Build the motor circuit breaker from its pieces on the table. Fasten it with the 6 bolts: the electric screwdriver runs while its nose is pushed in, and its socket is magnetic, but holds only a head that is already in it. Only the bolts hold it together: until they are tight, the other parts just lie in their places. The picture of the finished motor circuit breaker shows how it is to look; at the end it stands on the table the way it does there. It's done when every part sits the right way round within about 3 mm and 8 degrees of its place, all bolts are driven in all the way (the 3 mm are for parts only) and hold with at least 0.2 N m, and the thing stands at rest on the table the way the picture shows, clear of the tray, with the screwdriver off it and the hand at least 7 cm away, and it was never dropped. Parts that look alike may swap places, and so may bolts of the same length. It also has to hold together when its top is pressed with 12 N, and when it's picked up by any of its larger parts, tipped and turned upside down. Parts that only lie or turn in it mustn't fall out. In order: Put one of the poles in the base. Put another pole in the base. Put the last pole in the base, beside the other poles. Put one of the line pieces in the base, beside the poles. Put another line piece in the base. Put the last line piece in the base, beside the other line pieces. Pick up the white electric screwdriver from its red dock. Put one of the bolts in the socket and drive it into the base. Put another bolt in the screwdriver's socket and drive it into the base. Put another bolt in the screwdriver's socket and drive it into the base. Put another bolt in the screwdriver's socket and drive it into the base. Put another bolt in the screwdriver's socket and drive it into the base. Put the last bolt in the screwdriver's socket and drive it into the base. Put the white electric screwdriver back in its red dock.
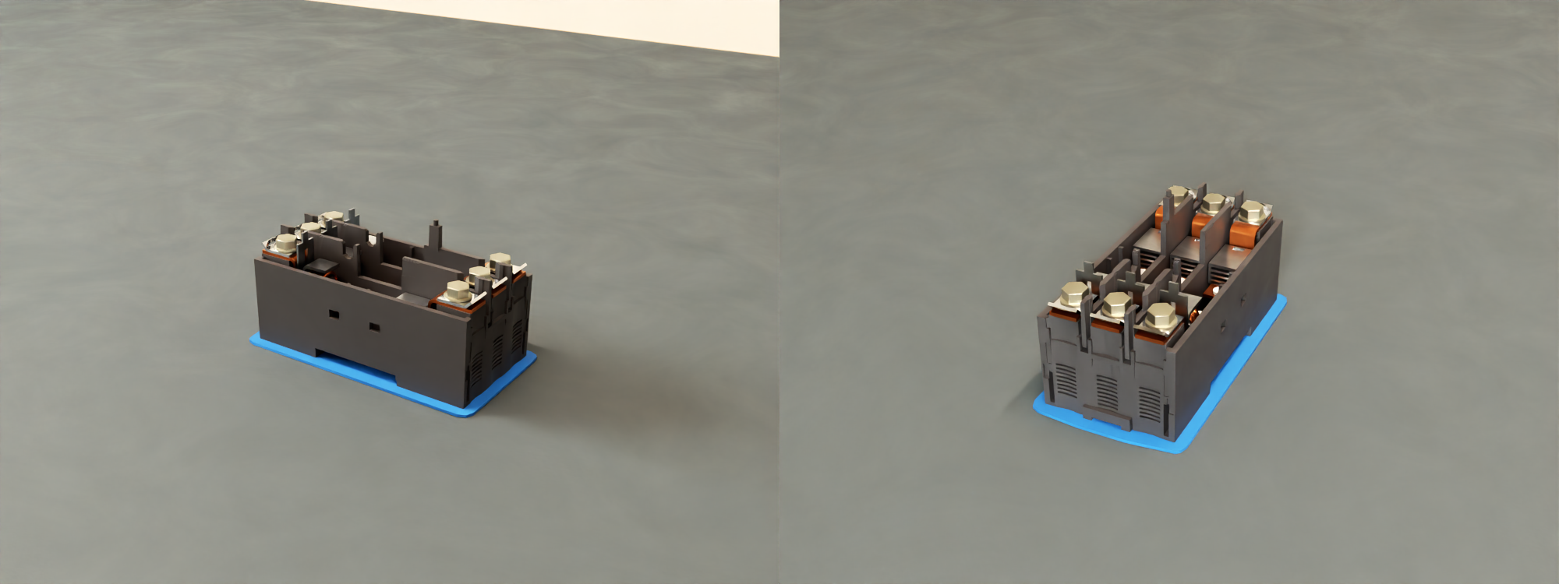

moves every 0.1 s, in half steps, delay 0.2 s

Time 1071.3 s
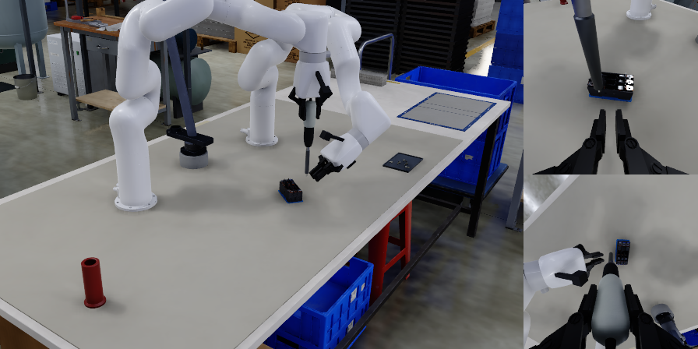C525 R536632639501600500406501466036e430562624 L545685649425556465458500591013e542576729

R486510483 L468498483493500517500
R496506491 L463494480492500519500
R501502498 L462496477490500518500
R500500500 L466500479490500518500
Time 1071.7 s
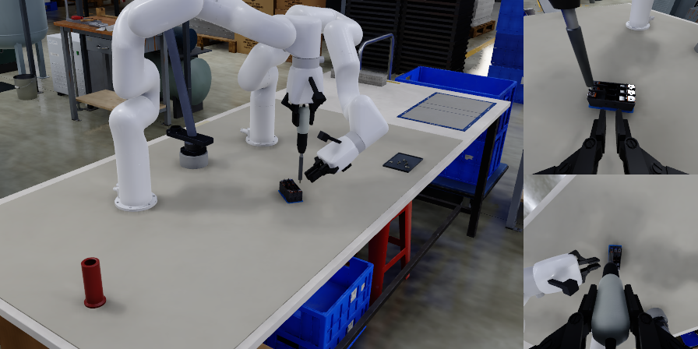C525 R532635633500600500406501466036e425560624 L540684646421549463458500591013e543578728

L475506487494500515500
L482508490495500509500
R500498500 L488510493497500505500
L496512498
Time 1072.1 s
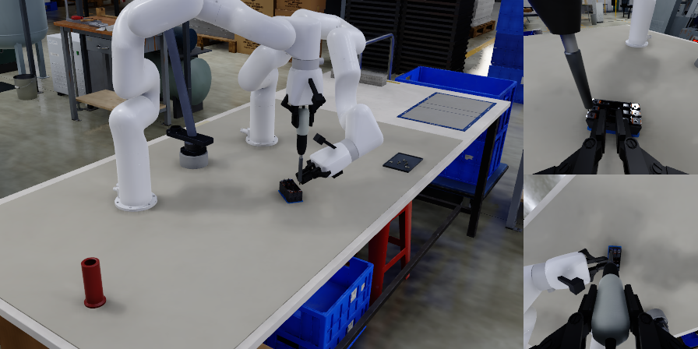C525 R532636632500600500406500466036e425560624 L533684642415536461458500591013e547583726

L500510500
L503504499
hold
hold
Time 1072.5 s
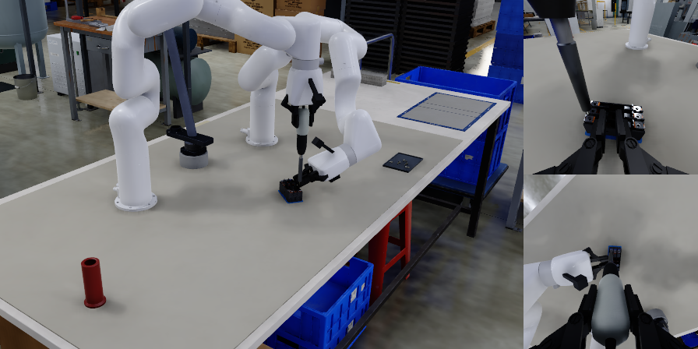C525 R532636632500600500406500466036e425560624 L532686641415534461458500591013e549585725

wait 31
R500500500
R500504500
R498508499
R498510499
